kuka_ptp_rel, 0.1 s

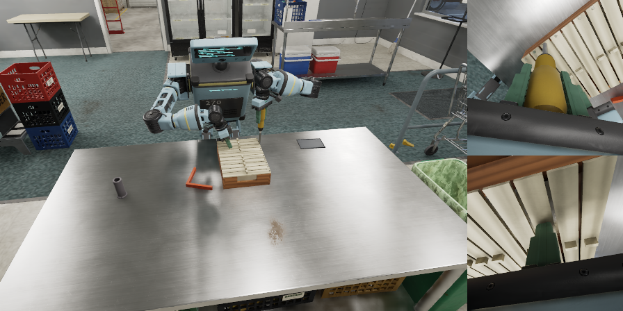R joints 107 25 -79 113 -99 79 -3, 431 6 852, 2 34 -94, -100 1 -1, 0. L joints 128 41 -73 116 -76 107 118, 431 169 1001, 0 0 -100, 65 -76 0, 37. Torso joints 343. Base. Camera 1625 -145 1681, -79 11 -60, 14 99 0

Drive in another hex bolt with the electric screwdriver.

R: PTP_REL {A1 -0.02, A2 -0.03, A3 -0.02, A4 -0.09, A5 -0.02, A6 -0.02, A7 -0.05}
L: PTP_REL {A1 0.04, A2 -0.01, A3 0.05, A4 0.03, A5 0.08, A6 0.04, A7 0.06}
L: GRIP(27.1)
